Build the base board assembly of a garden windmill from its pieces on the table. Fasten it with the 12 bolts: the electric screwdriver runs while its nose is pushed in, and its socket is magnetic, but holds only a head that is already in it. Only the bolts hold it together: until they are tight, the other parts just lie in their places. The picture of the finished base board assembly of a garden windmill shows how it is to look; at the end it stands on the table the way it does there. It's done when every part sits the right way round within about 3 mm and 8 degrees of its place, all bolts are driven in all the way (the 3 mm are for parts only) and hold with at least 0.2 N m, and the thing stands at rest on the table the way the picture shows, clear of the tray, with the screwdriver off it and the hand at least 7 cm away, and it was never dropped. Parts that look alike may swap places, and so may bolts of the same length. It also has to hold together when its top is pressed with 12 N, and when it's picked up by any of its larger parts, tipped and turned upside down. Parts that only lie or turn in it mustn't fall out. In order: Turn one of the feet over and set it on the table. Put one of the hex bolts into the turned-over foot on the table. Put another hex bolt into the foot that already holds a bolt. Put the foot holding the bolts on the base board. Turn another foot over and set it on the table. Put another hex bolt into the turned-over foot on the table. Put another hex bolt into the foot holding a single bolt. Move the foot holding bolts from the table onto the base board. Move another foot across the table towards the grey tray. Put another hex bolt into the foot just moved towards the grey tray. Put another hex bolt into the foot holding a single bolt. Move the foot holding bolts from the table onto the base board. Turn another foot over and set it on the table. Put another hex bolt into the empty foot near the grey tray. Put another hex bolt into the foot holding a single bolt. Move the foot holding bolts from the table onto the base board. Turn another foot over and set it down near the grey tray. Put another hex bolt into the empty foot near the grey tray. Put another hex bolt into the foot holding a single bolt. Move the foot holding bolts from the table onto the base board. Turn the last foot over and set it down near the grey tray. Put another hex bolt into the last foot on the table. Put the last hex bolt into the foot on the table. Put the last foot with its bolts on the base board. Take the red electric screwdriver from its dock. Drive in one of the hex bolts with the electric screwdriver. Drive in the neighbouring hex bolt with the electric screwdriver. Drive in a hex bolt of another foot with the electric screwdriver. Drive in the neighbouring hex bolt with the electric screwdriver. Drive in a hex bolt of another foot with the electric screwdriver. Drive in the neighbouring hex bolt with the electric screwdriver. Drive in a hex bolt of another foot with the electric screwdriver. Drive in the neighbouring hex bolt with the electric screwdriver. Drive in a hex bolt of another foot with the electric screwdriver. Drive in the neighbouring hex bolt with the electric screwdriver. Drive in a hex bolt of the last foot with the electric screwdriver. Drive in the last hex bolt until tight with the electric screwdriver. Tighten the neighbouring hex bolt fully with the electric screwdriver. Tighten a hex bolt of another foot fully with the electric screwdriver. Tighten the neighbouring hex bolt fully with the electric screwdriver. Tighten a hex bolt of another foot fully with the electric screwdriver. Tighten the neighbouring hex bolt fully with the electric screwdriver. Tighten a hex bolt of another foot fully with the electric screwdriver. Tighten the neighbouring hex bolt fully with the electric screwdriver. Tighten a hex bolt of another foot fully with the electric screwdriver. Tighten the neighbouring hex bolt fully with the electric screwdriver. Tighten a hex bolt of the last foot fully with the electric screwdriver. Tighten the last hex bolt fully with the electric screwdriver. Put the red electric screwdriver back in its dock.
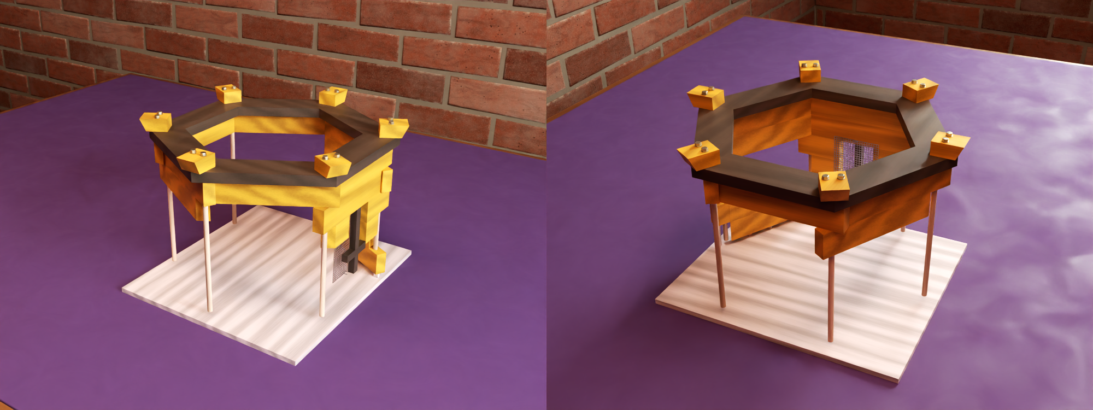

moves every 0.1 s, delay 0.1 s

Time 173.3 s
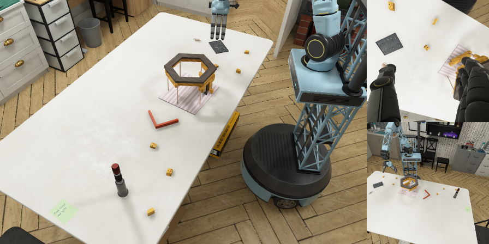C547 R553713640500600500485500401152t500408676i530590678m500590678r470590678e638576598

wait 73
Ri500502499r500502499
Ri500509496r500509496
Ri500517491r500517491
Ri500523488r500523488
Ri500520488r500520488
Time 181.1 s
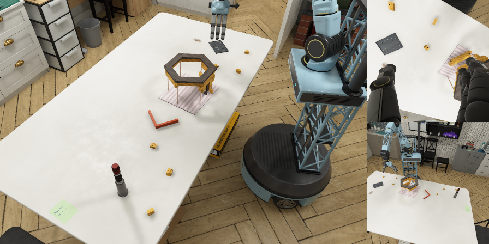C547 R553713640500600500485500401152t500408676i530602673m500590678r470602673e638576598

Ri500516489r500516489
Ri500506495r500506495
Ri500505496r500505496
Ri500505496r500505496
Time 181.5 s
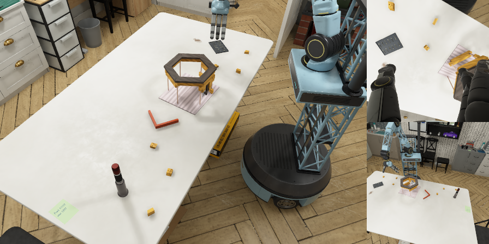C547 R553713640500600500485500401152t500407676i530618663m500590678r470618663e638576598

hold
Ri500505496r500505496
hold
hold
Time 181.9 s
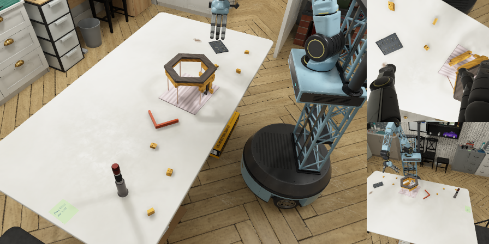C547 R553713640500600500485500401152t500407676i530623659m500590678r470623659e638576598

hold
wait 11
R500499500t500502500m500499500
R501495501t500505500m500495500
R502492503t500508500m500492500
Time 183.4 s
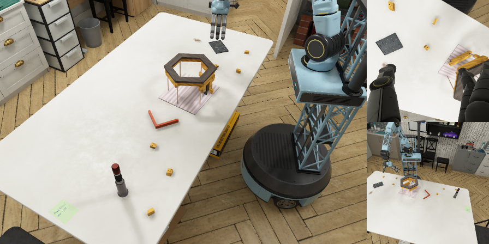C547 R553713640500600500486500401152t500409676i530625657m500589678r470625657e638576598

R504503510t500510500m500490500
R507518516t500510499m500490499
R509533522499500500500t500509499m500490499
R512539523498501500500t500507500m500490500
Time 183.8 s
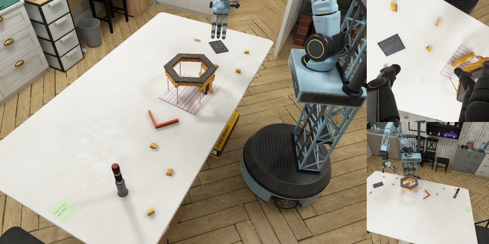C547 R555716644500600500486500401133t500420676i530625657m500576678r470625657e638577600

R512543523498501501500t500506500m500490500
R511544522498500501500t500506500m500489500
R511543522t500507500m500488500
R510541522499501500500t500508500m500488500
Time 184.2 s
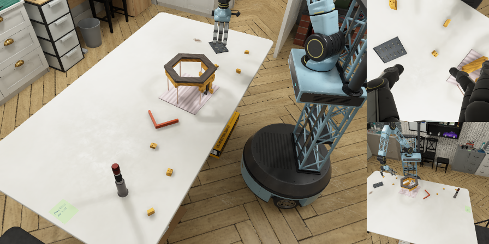C547 R560734654500600496485496401113t500428676i530625657m500564678r470625657e634584613

R508537518t500508499m500488500
R506532514t500509500m500489500
R504523510500500501500t500509500m500489495
R503516506t500509500m500488490
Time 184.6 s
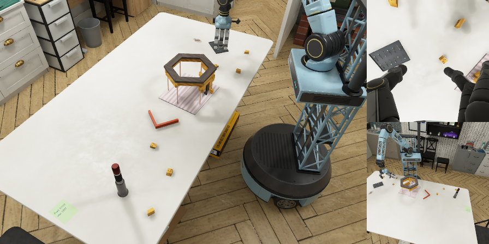C547 R564749661500600495484495401090t500437676i530625657m500550678r470625657e630593624

R502508503t500509500m500489486
Rt500510500m500490487
Rt500509499m500490492
Rt500510494m500496496
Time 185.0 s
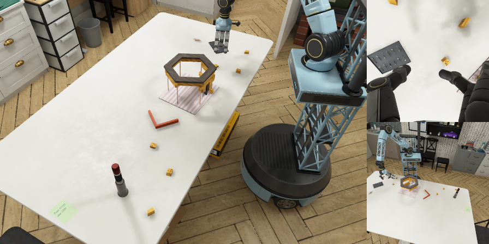C547 R564752662499600495484495401064t500447676i530625657m500534662r470625657e630595627

Rt500511489m500498499
Rt500511485m500497499
Rt500510487
Rt500510492m500498500
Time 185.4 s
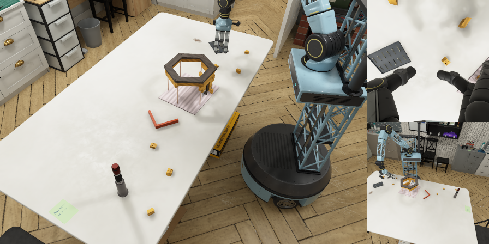C547 R564752662499600495484495401046t500461664i530625657m500530660r470625657e630595626

Rt500504501i500499501m500495498r500499501
Rt500504502i500495504m500486494r500495504
Rt500509499i500493506m500478489r500493506
Rt500511494i500493506m500481491r500493506
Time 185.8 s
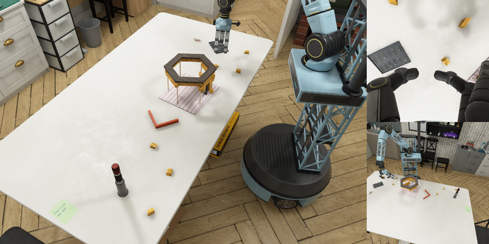C547 R564752662499600495484495401029t500468660i530622659m500520656r470622659e630595626

Rt500500498i500504496m500512506r500504496
Rm500519509
hold
hold
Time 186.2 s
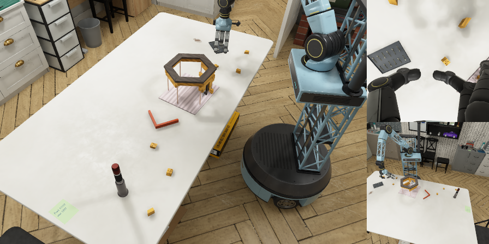C547 R564752662499600495484495401030t500471658i530623658m500524659r470623658e630595626

hold
hold
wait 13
R500496499
R500491498
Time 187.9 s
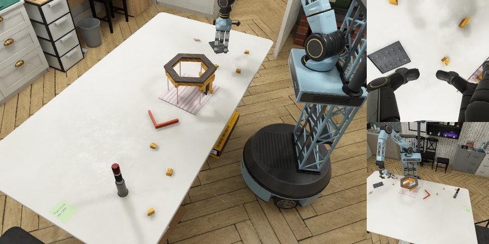C547 R564752662499600495484495401036t500469658i530624657m500528660r470624657e630595626

R498494493500497499500
R495504485499493498500
R493515480499486497500
R494522479500479496500
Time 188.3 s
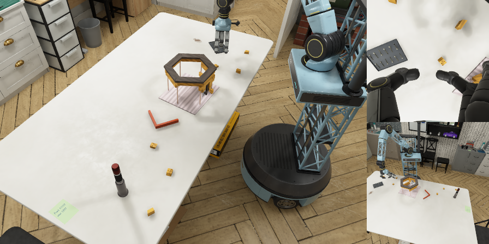C547 R562753657502600494495495400036t500469658i530625657m500528660r470625657e628596625

R494525479501473494500
R493526480501471494500
R492526480502470494500
R493527480502470494500
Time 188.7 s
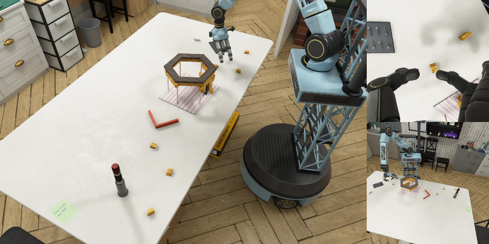C547 R560764649512599498535494406036t500469658i530625657m500528660r470625657e617602627

R494526481503474495500
R496525484503479496500
R497521488502487498500
R497518493501494499500
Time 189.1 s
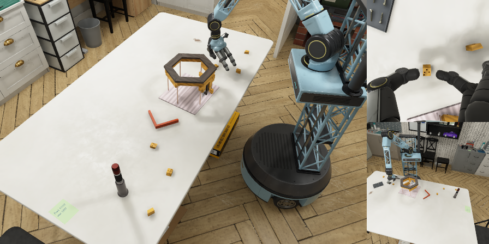C547 R558773642517598506561494421036t500469658i530625657m500528660r470625657e609607625

R499512498
hold
hold
hold
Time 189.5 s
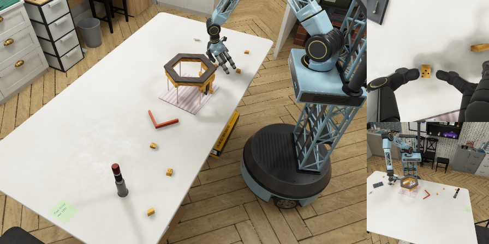C547 R558777641517598507563494422036t500469658i530625657m500528660r470625657e605610625

hold
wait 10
R500502500
R500506500
R499510500
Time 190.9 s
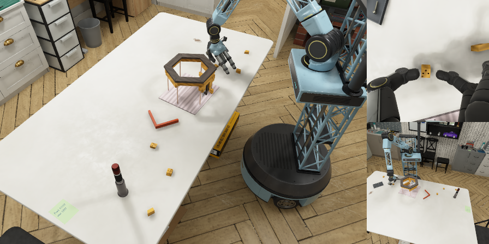C547 R558778641517598507563494422036t500469658i530625657m500528660r470625657e604611625

R499510500
R500509500
R500507500
R500505501
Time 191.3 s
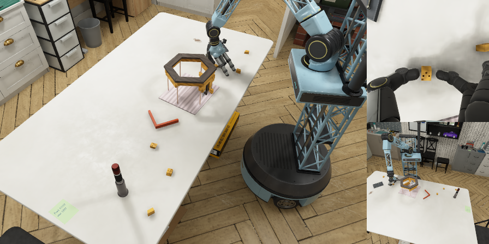C547 R557782641517598507563494422036t500469658i530625657m500528660r470625657e602613626

R500504501
R500503501
R500503500
hold
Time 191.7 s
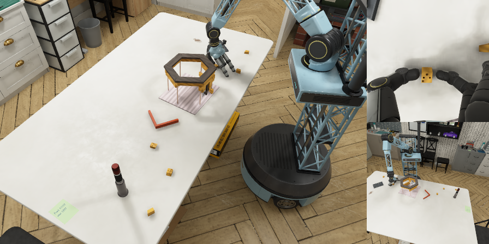C547 R557783642517598507563494422035t500470657i530625657m500528660r470625657e601614626

hold
Rt500499501
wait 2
Rt500501501m500499500
Rt500505501m500495500
hold
Rm500495500
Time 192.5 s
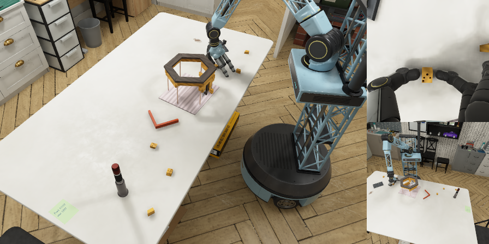C547 R557783642517598507563495422031t500472657i530625657m500526660r470625657e601614626

Rt500503500m500495500
Rm500495500
Rt500503500m500495500
Rt500503500m500495500
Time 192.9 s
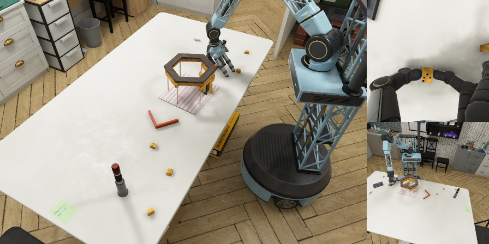C547 R557784642517598507563495422022t500475657i530625657m500520660r470625657e601614626

Rt500499500i500499501m500499499r500499501
Rt500500499i500497503m500498499r500497503
Ri500495504r500495504
Rt500502500i500494505m500497499r500494505
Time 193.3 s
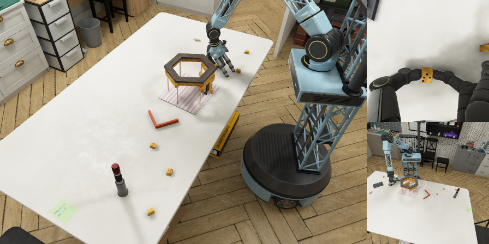C547 R557784642517598507563495422021t500475657i530623658m500519660r470623658e601615626

Ri500493505r500493505
Ri500495504m500497499r500495504
Ri500495504r500495504
hold
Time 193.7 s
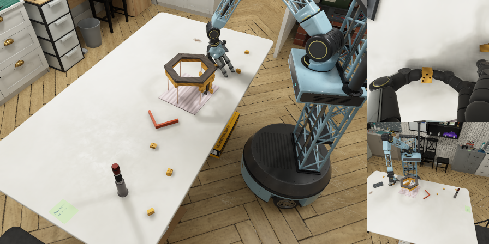C547 R557784642517598507563495422021t500475657i530616664m500519660r470617663e601615626

Ri500495503r500495504
Ri500496503r500494504
hold
hold
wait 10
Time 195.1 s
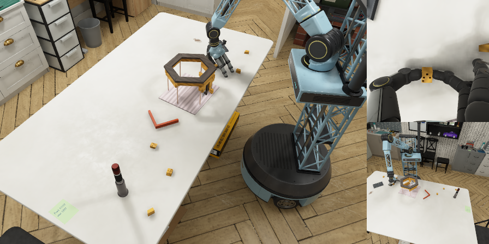C547 R557783642517598506563494422021t500475657i530610668m500519660r470615665e602615627

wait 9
R500500501
R500494501
R499486501501501500500
R499475499502505498500
R500467499504511495500
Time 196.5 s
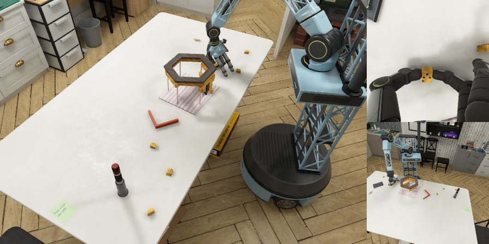C547 R557780642518598507562494421021t500475658i530610668m500519660r470611667e603611625

R499460499505519492500
R498457499506524489500
R498458499506526487500
R498462500505526486500
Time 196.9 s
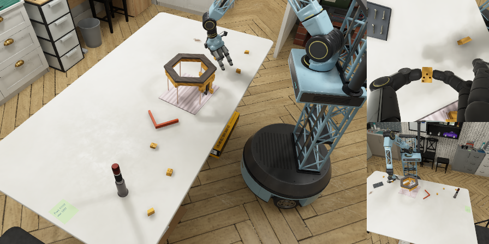C547 R557765642529596507541495409021t500475658i530610668m500519660r470611667e603606618

R498465502503525486500
R498468503502525486500
R498470502501526485500
R498471501499526485500
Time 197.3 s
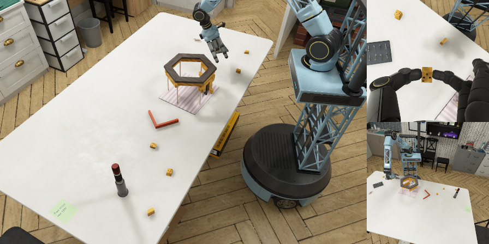C547 R557750642547588498504495400020t500475658i530610668m500519660r470611667e600606614

R499470501498527485500
R501469501496528485500
R501470498494529484500
R501472496493529485500
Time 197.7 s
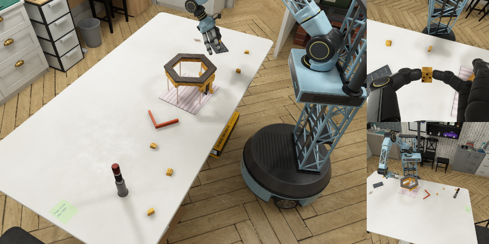C547 R557736642558577475465496406020t500475658i530610668m500519660r470610667e597611617

R502473492491530486500
R503475488490530487500
R504479483488530488500
R505485479487530489500
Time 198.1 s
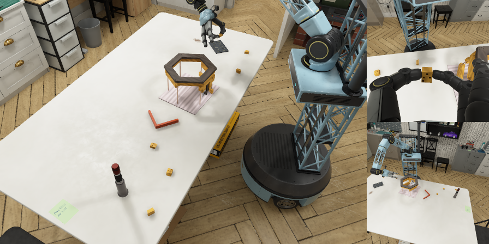C547 R557725637554562443429497429020t500475658i530610668m500519660r470610667e598615624

R506491476486529491500
R506496474486529493500
R504500473485529494500
R500502473485529495500
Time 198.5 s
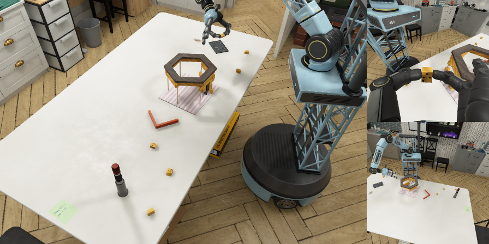C547 R558720627532543416407498464020t500475658i530610668m500519660r470610667e605614629

R495502475485528497500
R490502476486527499500
R485501478486526501500
R482501480487526502500
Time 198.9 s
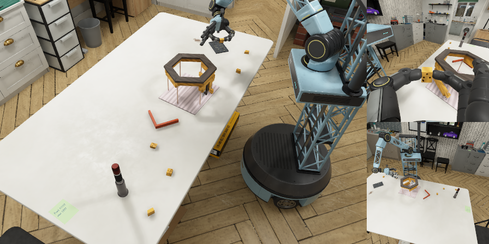C547 R556720616497523403400499503020t500475658i530610668m500519660r470610667e612613635

R479502483488526502500
R477502485488525503500e508505510
R475502486489524504500
R474502487489523504500
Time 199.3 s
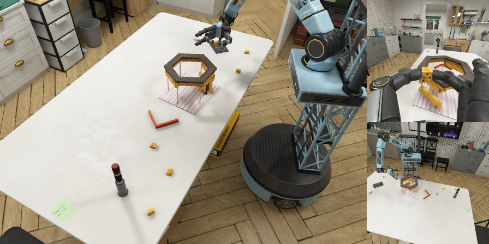C547 R546720608463505407407499537020t500475658i530610668m500519660r470610667e617615639

R472502487490522505500
R470504487491522506500
R469507487493520506500
R472511489494517505500
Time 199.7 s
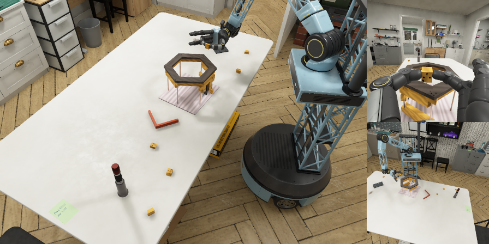C547 R533720603437489423423500563020t500475658i530610668m500519660r470610667e617620643

R480513493
R489513497
R496508499500502500500
hold
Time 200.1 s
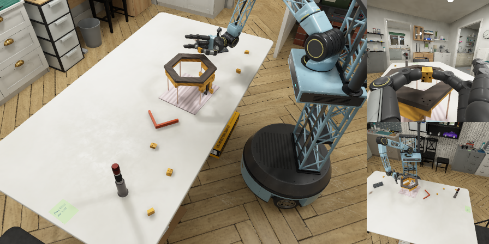C547 R524725601427482434433500574020t500475658i530610668m500519660r470610667e614628647

hold
hold
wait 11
R500501501
R500505502
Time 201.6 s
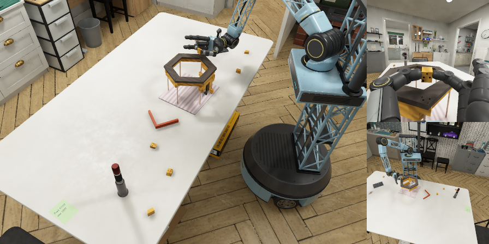C547 R524725601426482435434500575020t500475658i530610668m500519660r470610667e614628647

R500509504
R500510504501500499500
R501509504
R501507503
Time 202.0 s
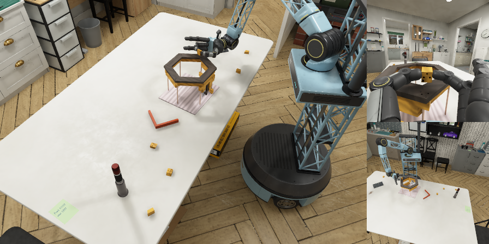C547 R524729602426483435434500575020t500475658i530610668m500519660r470610667e613631649

R501506503e496504500
R500504502
R500503501
R500503501
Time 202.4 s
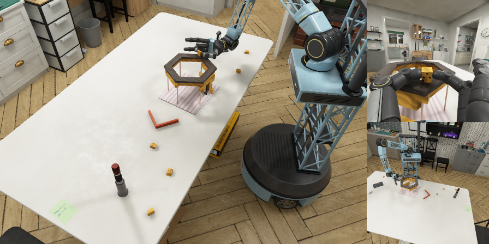C547 R524731603426484435434500575020t500475658i530610668m500519660r470610667e612632649

hold
hold
hold
hold
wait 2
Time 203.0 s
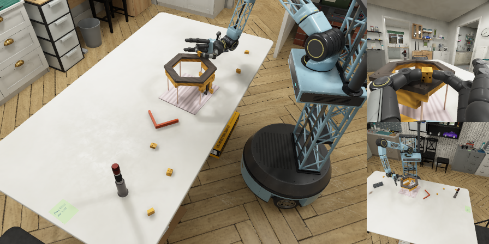C547 R524732603426484435434500575020t500475658i530610668m500519660r470610667e612633649

Rt500501500m500499500
Rt500499500m500501500
hold
Rt500499500m500501500
Rt500498500m500501500
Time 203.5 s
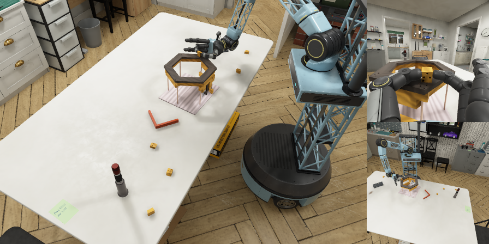C547 R524732603426484435434500575022t500474658i530610668m500520660r470610667e612633649

Rt500497500m500503500
Rt500494500i500503498m500507500r500503498
Rt500496500i500509494r500509494
Rt500498500i500511492r500510493
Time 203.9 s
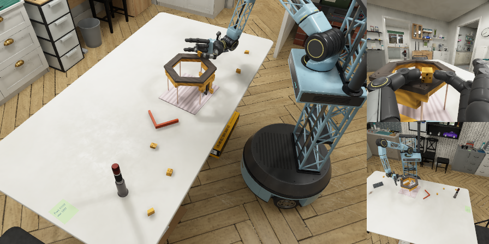C547 R524732603426484435434500575030t500471658i530612667m500525660r470612667e612633649

Ri500509492r500510493
Ri500505495r500506495
Ri500505496
Ri500505496r500502498
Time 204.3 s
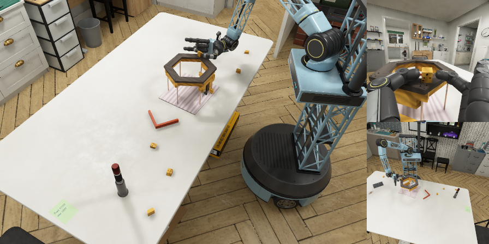C547 R524732603426484435434500575034t500470657i530619662m500527660r470623659e612633649

hold
Ri500504496
Ri500502498
hold
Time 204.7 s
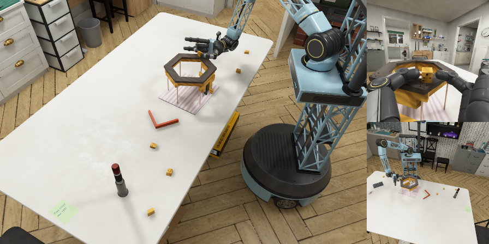C547 R524732603426484435434500575034t500470658i530623658m500527660r470624657e612633649

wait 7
R500499500501500499500m500501500
R500495500503500497500
R500491500506500494500
R501488500511500489500e517457482
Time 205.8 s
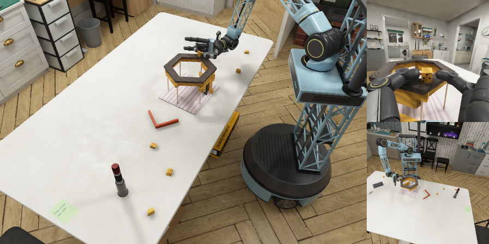C547 R524731603426488434434500575035t500470658i530624657m500528660r470624657e613628646

R500487499516499484500t500499500e529447478
R501486499518499481500e533443472
R500487499519500480500e531444466
R499488500520500480500e528447461
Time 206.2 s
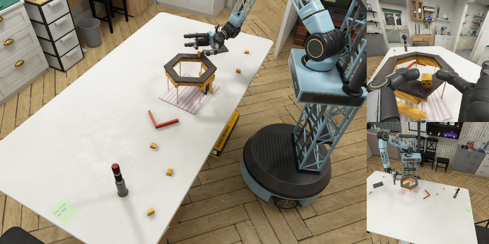C547 R524727603426514434433499574035t500470657i530624657m500528660r470624657e622612639

R500488500521500480500e522451456
R499489500521500480500
R498489498520500480500
R498491498518500482500
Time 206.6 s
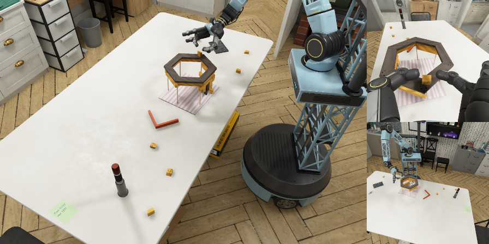C547 R524723603436551443433498574036t500469657i530624657m500528660r470624657e630591621

R499492499517500484500
R499495500515500485500
R498497499514500486500
R499501499513500487500
